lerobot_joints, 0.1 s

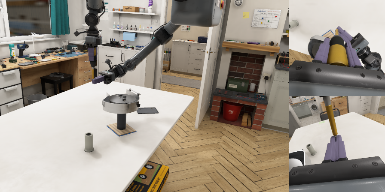R joints 43 18 -92 46 11 46 -127, 548 17 258, 26 96 -13, 97 -26 -1, 2. L joints 93 3 -115 67 -69 13 -10, 551 27 395, -1 0 -100, 25 -97 0, 36. Torso joints 688. Base. Camera -238 1133 652, 36 -87 -33, -91 -40 6
{"right_j1.pos": 42.7, "right_j2.pos": 18.3, "right_j3.pos": -91.9, "right_j4.pos": 46.3, "right_j5.pos": 11.0, "right_j6.pos": 45.8, "right_j7.pos": -127.3, "right_grip.pos": 2, "left_j1.pos": 93.1, "left_j2.pos": 3.3, "left_j3.pos": -114.6, "left_j4.pos": 66.9, "left_j5.pos": -68.8, "left_j6.pos": 12.7, "left_j7.pos": -10.2, "left_grip.pos": 38, "t1.pos": 688.0, "forward.pos": 0.0, "left.pos": 0.0, "turn_left.pos": 0.0}

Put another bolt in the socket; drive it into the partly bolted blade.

{"right_j1.pos": 42.7, "right_j2.pos": 18.3, "right_j3.pos": -91.7, "right_j4.pos": 46.3, "right_j5.pos": 11.2, "right_j6.pos": 46.1, "right_j7.pos": -127.3, "right_grip.pos": 0, "left_j1.pos": 92.6, "left_j2.pos": 3.3, "left_j3.pos": -114.9, "left_j4.pos": 66.8, "left_j5.pos": -68.3, "left_j6.pos": 12.2, "left_j7.pos": -10.3, "left_grip.pos": 29, "t1.pos": 688.2, "forward.pos": 0.0, "left.pos": 0.0, "turn_left.pos": 0.0}
